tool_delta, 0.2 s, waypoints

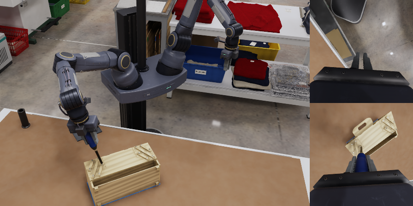R -242 877 866, 20 98 4, 98 -20 -10, 30. L 417 873 1445, -1 100 0, 67 1 74, 11. Base. Camera 1186, 1 62 79, 100 -2 0

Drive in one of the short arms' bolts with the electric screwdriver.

R500499503500500500471 L500500500 B500500500
